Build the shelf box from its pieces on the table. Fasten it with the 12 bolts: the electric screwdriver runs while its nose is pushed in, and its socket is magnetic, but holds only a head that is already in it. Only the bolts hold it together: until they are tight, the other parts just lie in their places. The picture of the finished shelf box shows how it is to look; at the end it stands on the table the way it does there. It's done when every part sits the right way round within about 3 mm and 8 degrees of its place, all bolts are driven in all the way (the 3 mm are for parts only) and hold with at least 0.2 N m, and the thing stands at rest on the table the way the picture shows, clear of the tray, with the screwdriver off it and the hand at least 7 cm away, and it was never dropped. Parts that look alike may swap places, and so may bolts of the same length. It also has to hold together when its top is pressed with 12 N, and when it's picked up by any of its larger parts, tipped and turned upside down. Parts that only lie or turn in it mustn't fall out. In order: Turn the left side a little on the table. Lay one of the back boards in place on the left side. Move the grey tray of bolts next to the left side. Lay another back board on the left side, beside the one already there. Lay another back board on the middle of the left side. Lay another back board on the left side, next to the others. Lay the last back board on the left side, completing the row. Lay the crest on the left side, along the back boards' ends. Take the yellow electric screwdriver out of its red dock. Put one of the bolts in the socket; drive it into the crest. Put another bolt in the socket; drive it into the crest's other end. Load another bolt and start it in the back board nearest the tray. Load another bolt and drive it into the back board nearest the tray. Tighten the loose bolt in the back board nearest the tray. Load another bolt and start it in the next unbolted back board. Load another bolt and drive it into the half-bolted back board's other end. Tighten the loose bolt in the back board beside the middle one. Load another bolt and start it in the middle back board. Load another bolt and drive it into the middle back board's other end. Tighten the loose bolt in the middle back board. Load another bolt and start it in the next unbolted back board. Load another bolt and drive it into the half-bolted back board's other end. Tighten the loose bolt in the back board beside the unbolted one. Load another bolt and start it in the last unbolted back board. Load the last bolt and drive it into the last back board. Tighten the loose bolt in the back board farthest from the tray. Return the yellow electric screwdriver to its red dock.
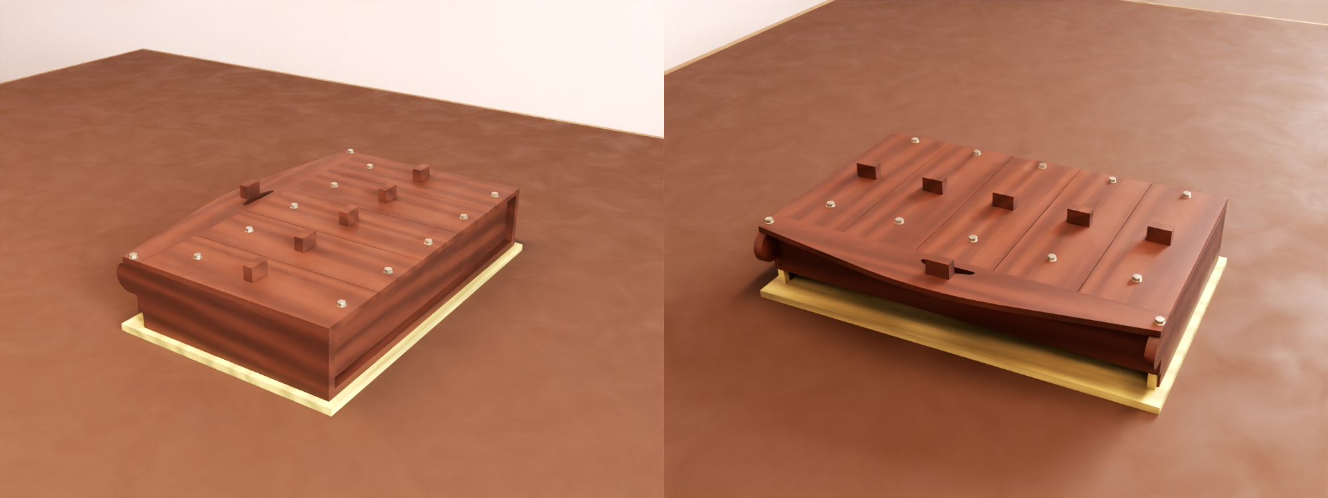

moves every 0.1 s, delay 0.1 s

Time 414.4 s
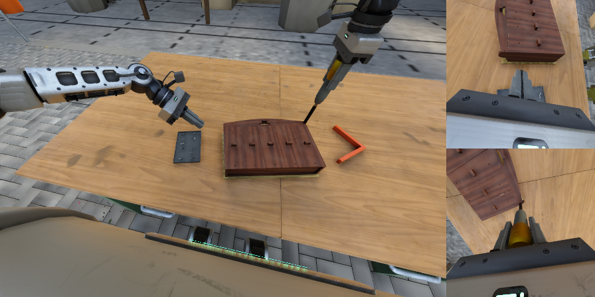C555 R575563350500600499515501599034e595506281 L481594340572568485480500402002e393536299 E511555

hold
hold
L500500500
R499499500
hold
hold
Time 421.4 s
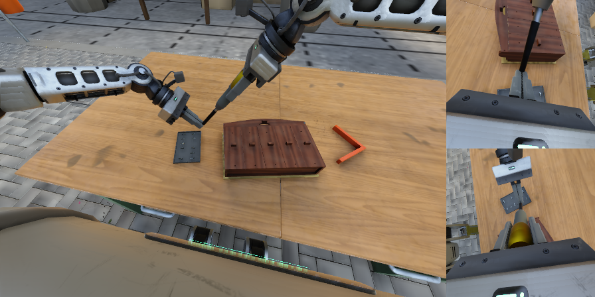C555 R503559335444582511520501598034e591510285 L480594340572568485480500402001e393536299 E511555

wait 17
R500499500
L501500500500500499514
L501500500500500499513
hold
hold
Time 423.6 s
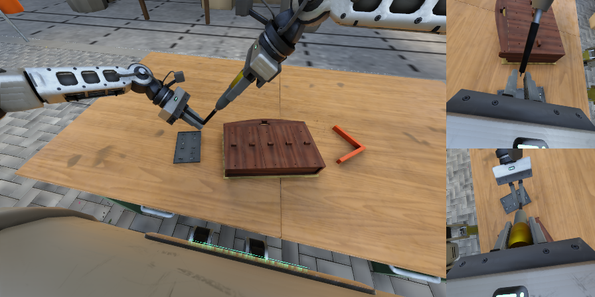C555 R503559335444582511520501598034e591510285 L481593340572567485480500402014e393536299 E511555

R501497500 L498499500
R505490500500500499500 L493495501500500501500
R507482501500500495500 L488493502500499504500
R503479507498500488500 L488502503500497513500
R496482515496500481500 L489514503500495521495e508483510
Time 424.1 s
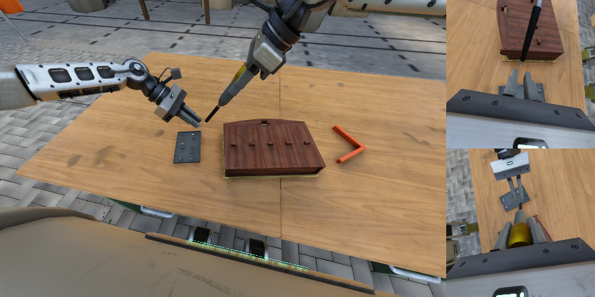C555 R505555336449586510520500598034e590507285 L477592341569571486481499402014e391534298 E511555

R492489522495500477500e440477516 L490521504500494525500
R490496523496500476500 L489523504501493527500e518485516
R491504521497500477500 L488524503502492527500
R494513517497500480500 L487525503502492527500
R498515511497500486500 L488520504503492525500
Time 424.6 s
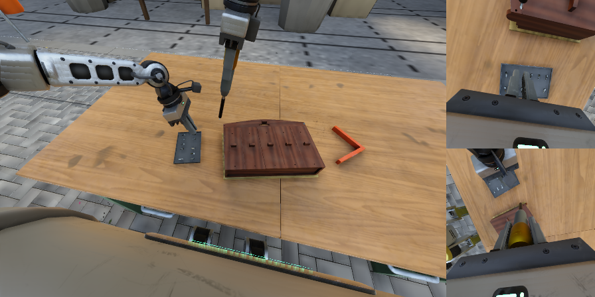C555 R501553346489599502520500598034e559499292 L471605343530595494496495400008e399527305 E511555

R501513504499500491500 L490517503504493521500
R501507501 L492513502503495515500
R500501500500500499500 L495509501502497510500
R500499500 L498505501
hold
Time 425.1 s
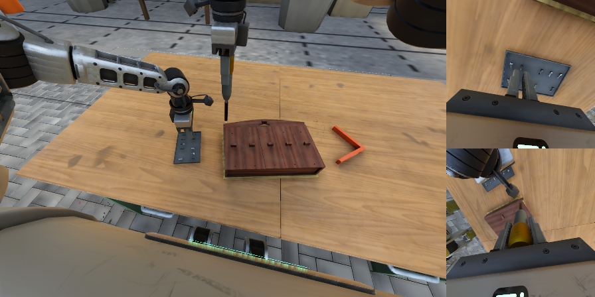C555 R501557348500600500520500598034e548503294 L467612344500600500506500400008e410525312 E511555

L500500500500500500500
hold
hold
hold
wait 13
R499500500 L500502499
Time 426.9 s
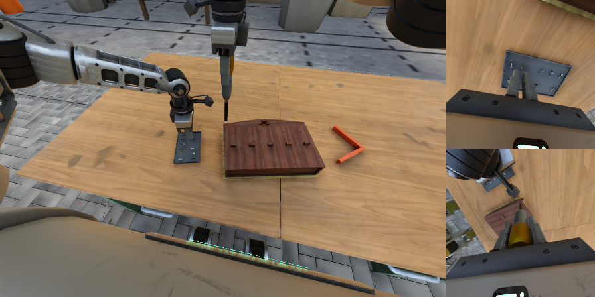C555 R501557348500600500520500598034e547503294 L467612344500600500506500400008e411525312 E511555

R497504500 L500507499
R495506500 L499511499
R497506500 L499511500e504502502
R499505499 L500507500
R500504499 L501503501
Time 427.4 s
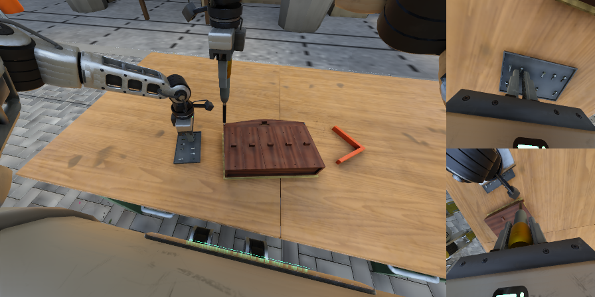C555 R500560348500600500520500598034e546504294 L467617344500600500506500400008e412527313 E511555

R500504499 L500502500500500500503
R500504499 L500500500500500500503
R500503500 L501499500500500500496
L502499500
L503500500
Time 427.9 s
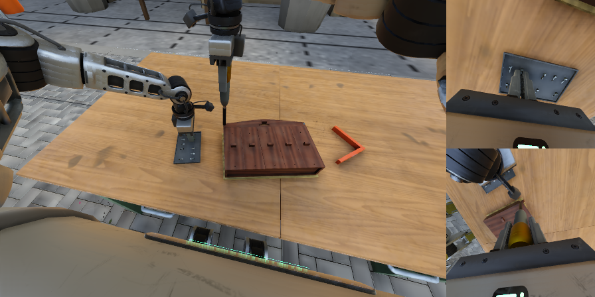C555 R500563348500600500520500598034e547505294 L467617344500600500506500400004e412527313 E511555

L502501500
L501501500
L500501500
L500501500500500500495
hold
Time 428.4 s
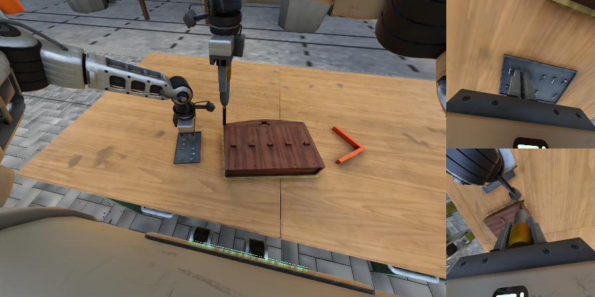C555 R499562348500600500520500598034e547505294 L468617344500600500506500400004e413527314 E511555

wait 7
L500501500
hold
hold
hold
R500500500
R500503500
R500505500
hold
hold
hold
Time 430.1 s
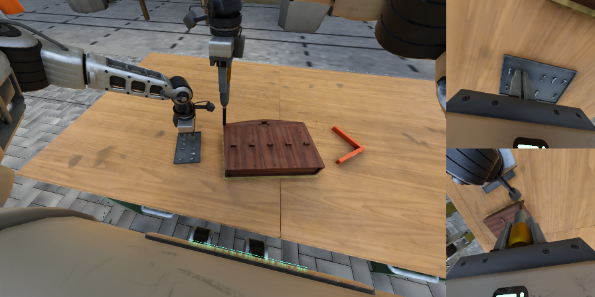C555 R500563348500600500520500598034e547506295 L468618344500600500506500400002e413527314 E511555

hold
R500504500
R500505500 L500499500
R500506500 L501492500499500499500
L503485500499501495500
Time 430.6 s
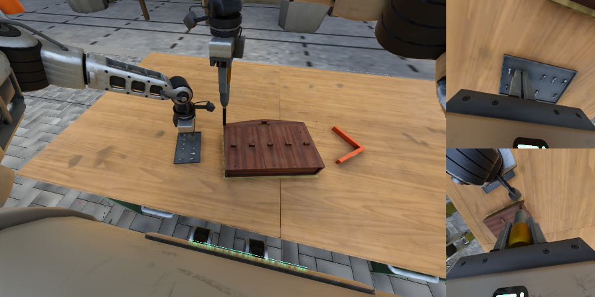C555 R500563348500600500520500598034e547506295 L468617344500600500506500400002e413527314 E511555

R500506500 L507482499498504487500
L512481498497507480500
R500506500 L515480496496508476500
R500506500 L516479495497508474500
L515478495498507473500
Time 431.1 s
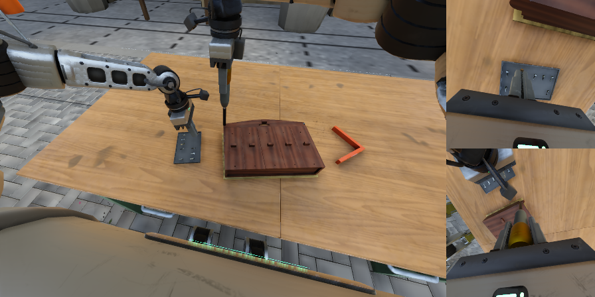C555 R500564348500600500520500598034e547506295 L473608343526596494497495400002e403528308 E511555

R500506500 L513478496498507473500
R500507500 L511480497499507475500
L508483498500505478500
L506487498500504484500
L505492499500502490500
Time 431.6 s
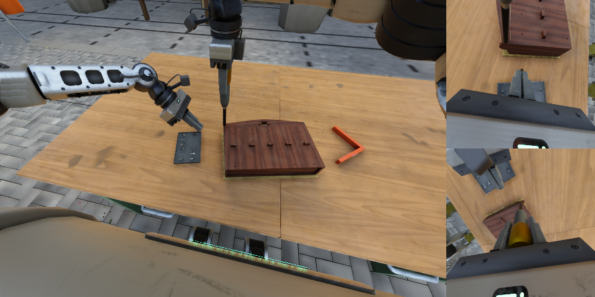C555 R500564348500600500520500598034e548506295 L479597341566574486482498402002e393535300 E511555

hold
L501500500500500499500
R500507500
hold
hold
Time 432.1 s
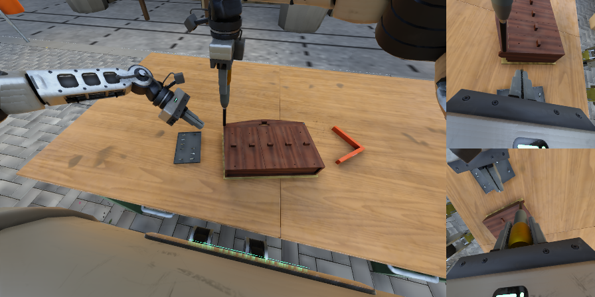C555 R500564348500600500520500598034e548506295 L481594340572567485480500402002e392537299 E511555

hold
hold
R500507500
hold
hold
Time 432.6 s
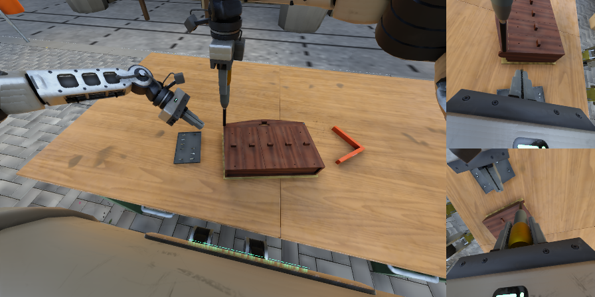C555 R500565348500600500520500598034e548506295 L480594340572568485480500402002e392537299 E511555

hold
R500507500
hold
hold
R500507500
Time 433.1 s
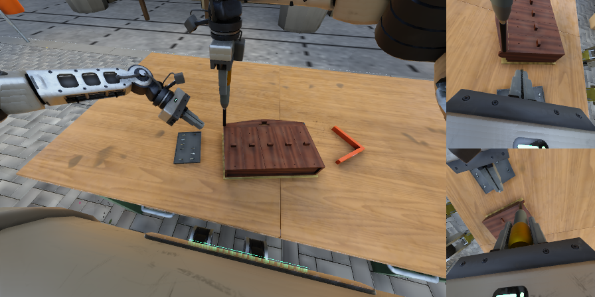C555 R500565348500600500520500598034e548506295 L481594340572568485480500402002e392537299 E511555

hold
hold
hold
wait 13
R500506500
R500503500500497499500
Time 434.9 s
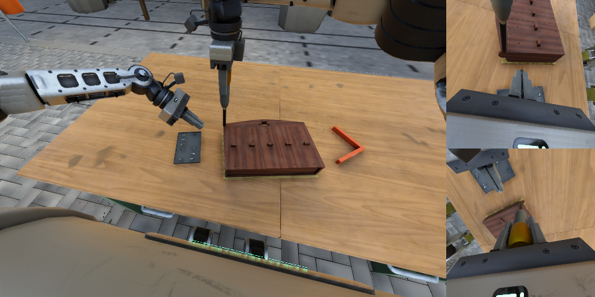C555 R500565348500600500520500598034e548506295 L481594340572568485480500402002e392537299 E511555

R500499500500495499500
R500494500
R500492500
R500492500
hold
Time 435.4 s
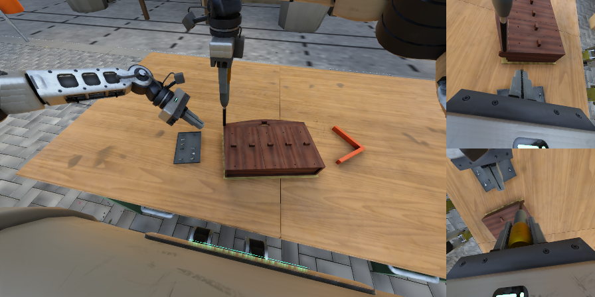C555 R500563348501600500516500599034e547505294 L481594340572568485480499402002e392537299 E511555

hold
hold
hold
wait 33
R500498500
R501493499500500502500
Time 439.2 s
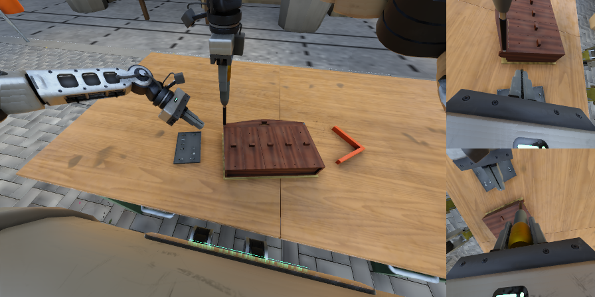C555 R500562348501600500516500599034e547505294 L481594340572568485480499402002e392537299 E511555

R501488497501500506500
R504487492502501512500
R506490487503501518500
R509492483504502522500
R511493480504502523500
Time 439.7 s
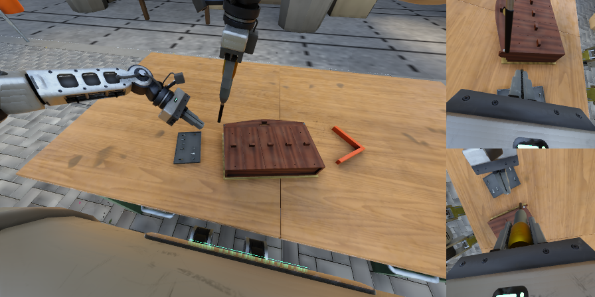C555 R501557344480598505517499599034e561502293 L481594340572568485480499402002e392537299 E511555

R513495480503502523500
R513497482502501521500
R510500486502501516500
R505501490502501510500
R502502494501500505500
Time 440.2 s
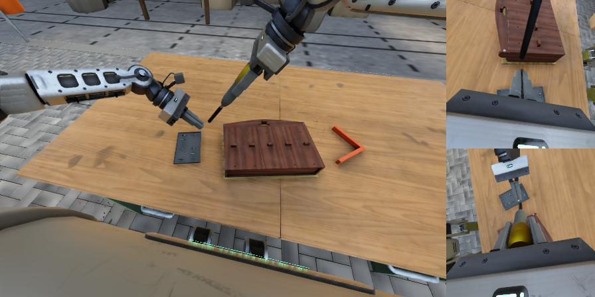C555 R507556335447584511520500598034e591508284 L480594340572568485480499402002e392537299 E511555

hold
hold
hold
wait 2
R500499500500500501500
hold
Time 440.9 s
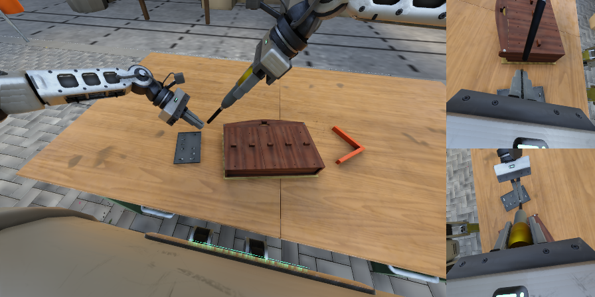C555 R507557334445582512520500598034e594509283 L481594340572568485480500402002e392537299 E511555

hold
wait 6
R497501500
R493502500
R492504501
R494504501
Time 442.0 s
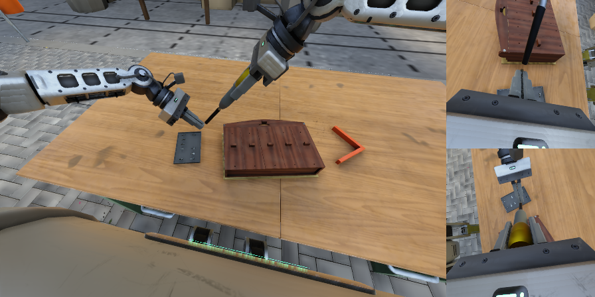C555 R505558334444582512520500598034e593510283 L481595340572568485480499402002e392537299 E511555

R495504501 L500499500
R496503501
hold
R499500500
R500500501
hold
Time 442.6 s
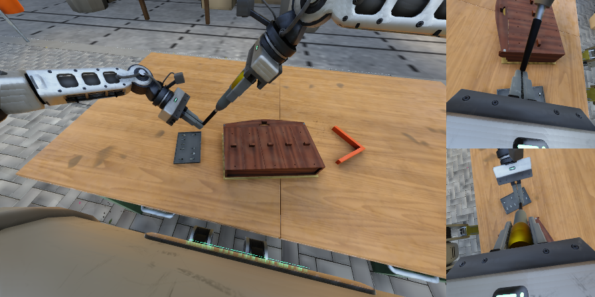C555 R503559335444582512520500598034e591511285 L480594340572568485480499402002e392537299 E511555

R500501501
R500501500
R499501499
hold
R498502500
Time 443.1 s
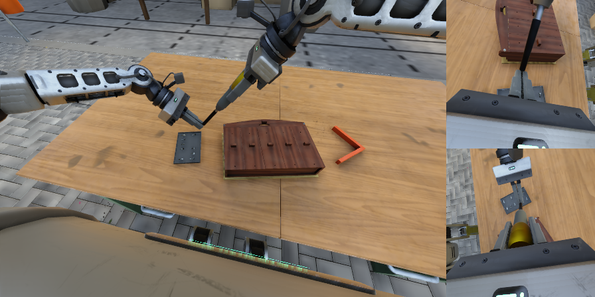C555 R503560335444582511520500598034e591511285 L480595340572568485481499402002e392537299 E511555

R497504501
R496505501
R496505501
hold
hold
